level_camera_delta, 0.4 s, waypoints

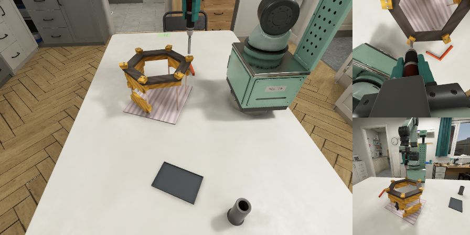R 50 219 724, 0 100 0, -75 0 66, 30. Camera 584, -1 72 70, 100 1 0

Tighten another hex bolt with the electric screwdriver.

R501502496500501501470
